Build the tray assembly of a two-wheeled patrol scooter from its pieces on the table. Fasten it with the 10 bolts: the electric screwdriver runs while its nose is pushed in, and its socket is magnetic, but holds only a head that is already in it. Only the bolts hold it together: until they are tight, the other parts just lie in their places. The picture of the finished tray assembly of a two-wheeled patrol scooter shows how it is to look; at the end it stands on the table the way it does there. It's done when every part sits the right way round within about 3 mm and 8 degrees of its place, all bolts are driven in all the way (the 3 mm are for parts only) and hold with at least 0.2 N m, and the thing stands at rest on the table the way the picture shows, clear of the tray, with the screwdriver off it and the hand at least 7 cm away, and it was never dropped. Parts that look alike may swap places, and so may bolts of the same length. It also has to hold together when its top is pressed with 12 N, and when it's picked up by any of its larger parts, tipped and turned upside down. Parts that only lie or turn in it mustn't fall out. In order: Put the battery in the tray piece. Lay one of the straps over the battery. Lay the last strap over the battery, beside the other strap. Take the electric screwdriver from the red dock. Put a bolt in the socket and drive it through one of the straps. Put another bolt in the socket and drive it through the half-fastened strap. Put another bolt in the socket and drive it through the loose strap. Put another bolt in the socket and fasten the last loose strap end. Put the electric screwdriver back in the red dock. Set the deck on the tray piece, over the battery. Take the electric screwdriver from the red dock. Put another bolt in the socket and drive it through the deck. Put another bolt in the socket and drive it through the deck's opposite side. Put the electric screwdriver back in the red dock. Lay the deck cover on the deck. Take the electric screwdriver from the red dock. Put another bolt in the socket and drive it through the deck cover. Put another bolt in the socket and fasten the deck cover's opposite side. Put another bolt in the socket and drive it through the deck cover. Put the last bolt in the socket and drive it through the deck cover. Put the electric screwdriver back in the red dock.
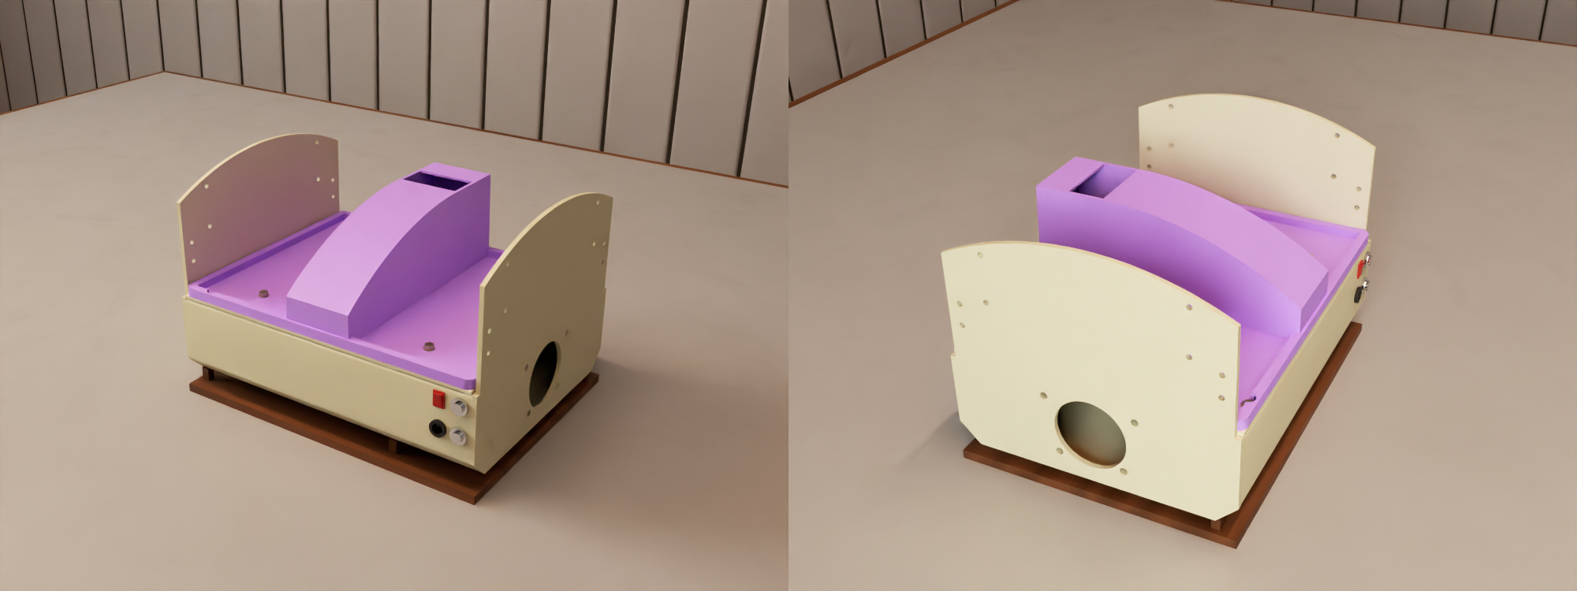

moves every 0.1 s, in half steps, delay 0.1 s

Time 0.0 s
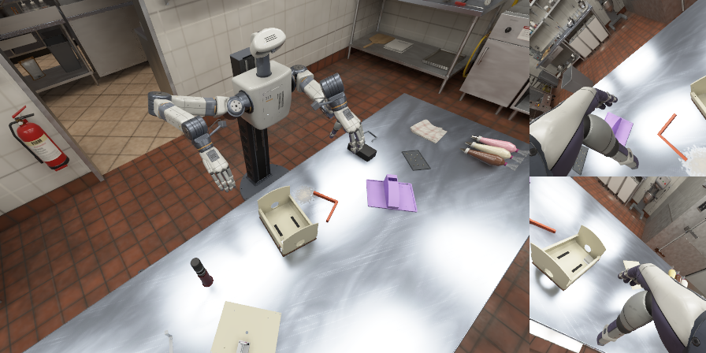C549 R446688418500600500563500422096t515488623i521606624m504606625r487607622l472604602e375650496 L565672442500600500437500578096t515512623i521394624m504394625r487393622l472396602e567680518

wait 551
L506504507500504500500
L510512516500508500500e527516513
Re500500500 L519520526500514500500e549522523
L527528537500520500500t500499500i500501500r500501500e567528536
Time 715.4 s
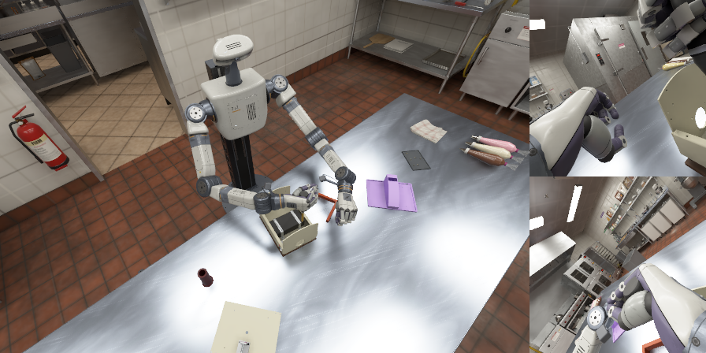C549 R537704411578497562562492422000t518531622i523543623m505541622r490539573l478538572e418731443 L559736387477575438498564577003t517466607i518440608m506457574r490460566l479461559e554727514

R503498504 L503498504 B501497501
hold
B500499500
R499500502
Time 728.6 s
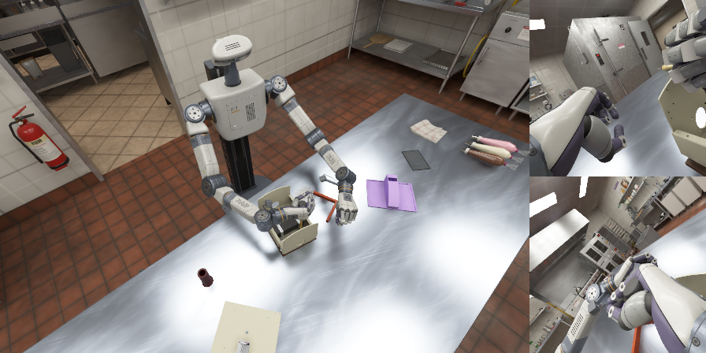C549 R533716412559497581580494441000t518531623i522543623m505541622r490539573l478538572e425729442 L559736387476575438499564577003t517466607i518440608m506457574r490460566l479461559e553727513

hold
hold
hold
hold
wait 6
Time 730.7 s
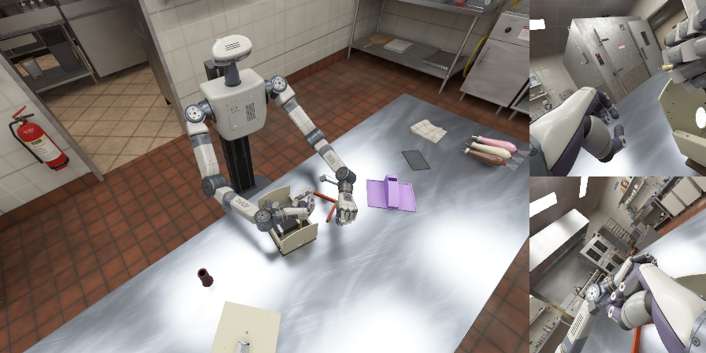C549 R533716411559497581580494441000t518531623i522543623m505541622r490539573l478538572e425729442 L559736387476575438499564577003t517466607i518440608m506457574r490460566l479461559e553727513

hold
hold
hold
hold
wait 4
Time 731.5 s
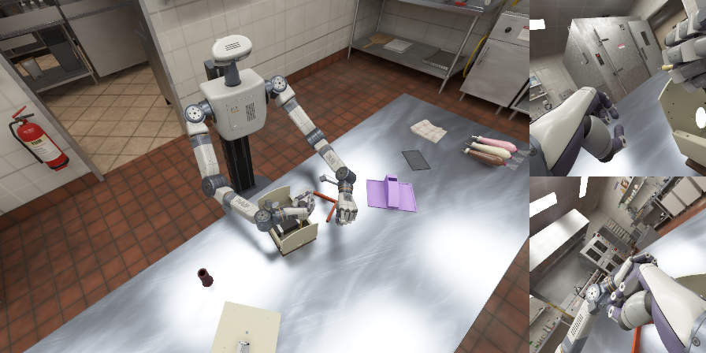C549 R533716412559497581580494441000t518531623i522543623m505541622r490539573l478538572e425729442 L559736387476575438499564577003t517466607i518440608m506457574r490460566l479461559e553727513

hold
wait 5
R499500502
R499502502
R499504502
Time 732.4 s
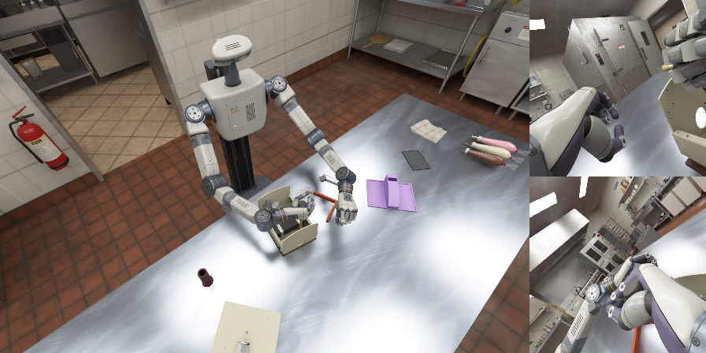C549 R533716412559497581580494441000t518531623i522543623m505541622r490539573l478538572e425729443 L559736387476575438499564577003t517466607i518440608m506457574r490460566l479461559e553727513

R500504504
R500504504
R499504502
hold
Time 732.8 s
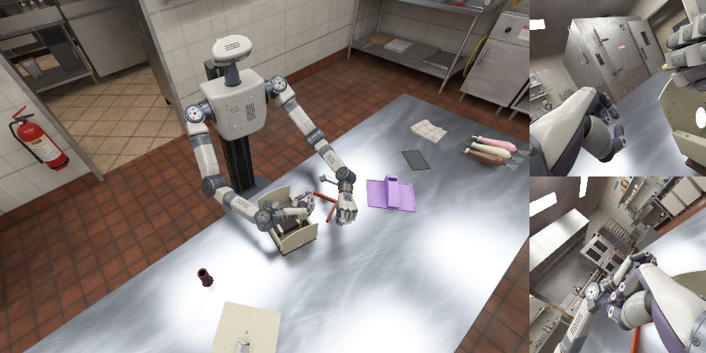C549 R533717412559497580580494441000t518531623i522543623m505541622r490539573l478538572e425730443 L559736387476575438499564577003t517466607i518440608m506457574r490460566l479461559e553727513

R500500500
hold
R500500500
hold
hold
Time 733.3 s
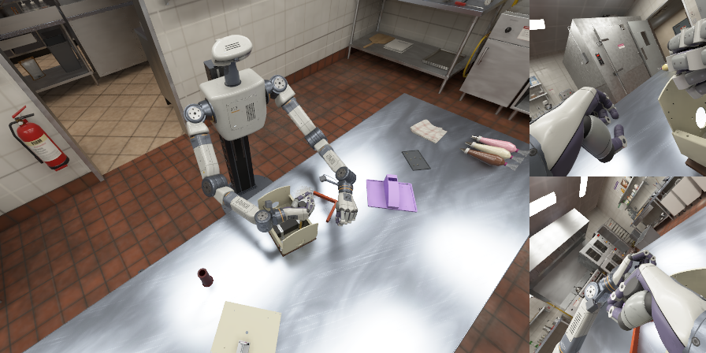C549 R533718412559497581580494441000t518531623i522543623m505541622r490539573l478538572e425730443 L559736387476575438499564577003t517466607i518440608m506457574r490460566l479461559e553727513

hold
R499498502
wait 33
R500500500
Rt501505499
R500502500
R499502502
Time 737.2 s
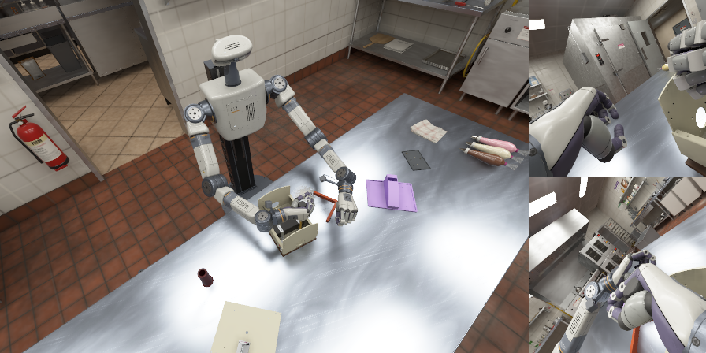C549 R533718412559497581580494441000t518531623i522543623m505541622r490539573l478538572e425730443 L559736387476575438499564577003t517466607i518440608m506457574r490460566l479461559e553727513

R499502502
R501500503
R501500503
R501500503
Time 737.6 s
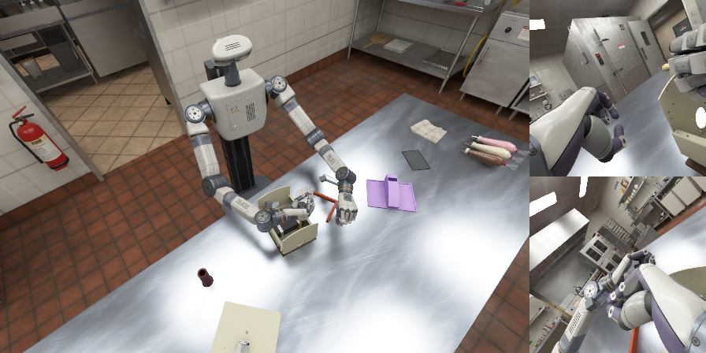C549 R533719412559497581580494441000t518531622i522543623m505541622r490539573l478538572e425730444 L559736387476575438499564577003t517466607i518440608m506457574r490460566l479461559e553727513

R502502501
hold
hold
hold
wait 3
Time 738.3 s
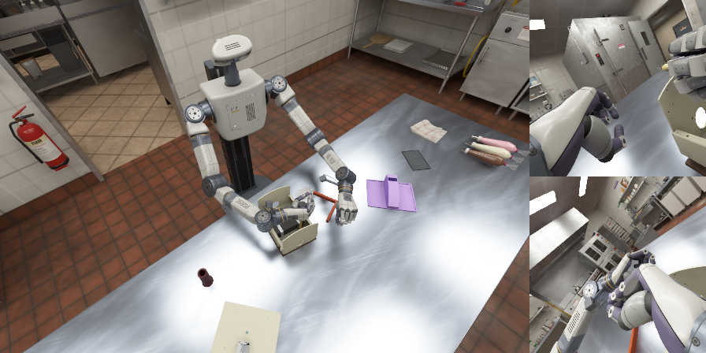C549 R533719413559498581580494441000t518531622i522543623m505541622r490539573l478538572e425730443 L559736387476575438499564577003t517466607i518440608m506457574r490460566l479461559e553727513

Ri499498499
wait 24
R500502500
R500506500
R500508500
R502508501
R502510501
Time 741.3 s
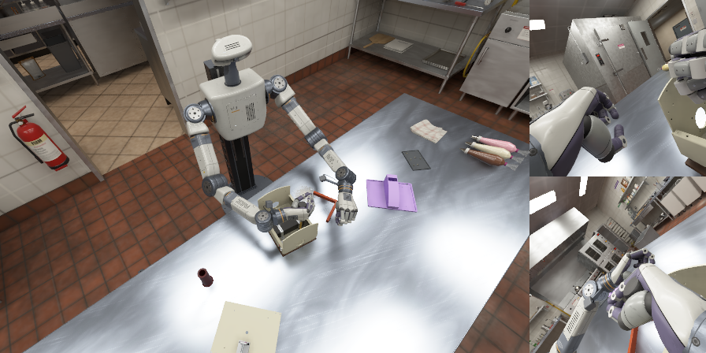C549 R533719413559498581580494441000t518531622i522543623m505541622r490539573l478538572e425730444 L559736387476575438499564577003t517466607i518440608m506457574r490460566l479461559e553727513

R500512500
R500512500
R500512500
hold
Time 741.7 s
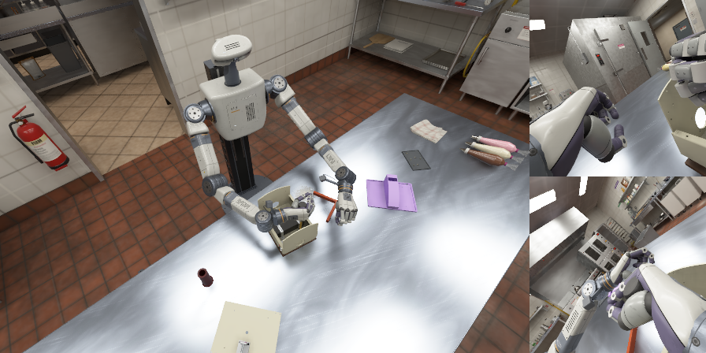C549 R533720413559499581580494441000t518531622i522543623m505541622r490539573l479538572e425730444 L559736387476575438499564577003t517466607i518440608m506457574r490460566l479461559e553727513

R500512500
hold
Rt500505499
hold
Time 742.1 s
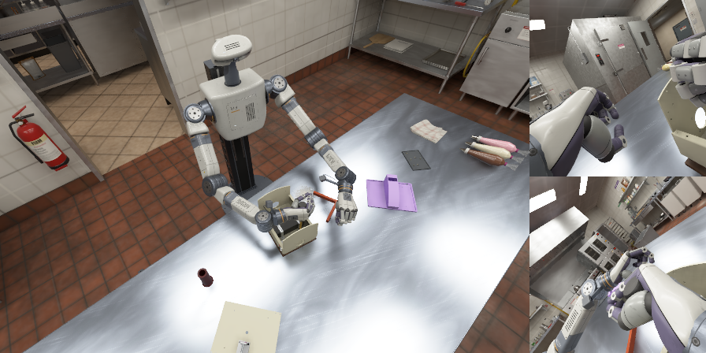C549 R533720413559499581580494441000t518531622i522543623m505541622r490539573l479538572e425730444 L559736387476575438499564577003t517466607i518440608m506457574r490460566l479461559e553727513

Ri499498499
hold
R499510497
hold
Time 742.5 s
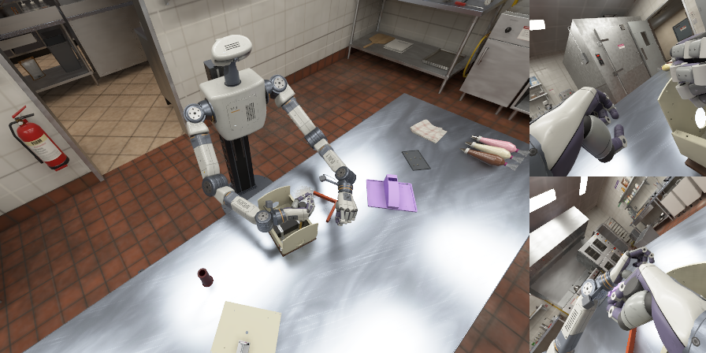C549 R533721413559499581580494441000t518531622i522543623m505541622r490539573l479538572e425730444 L559736387476575438499564577003t517466607i518440608m506457574r490460566l479461559e553727513

R500510500
hold
R501512498
hold
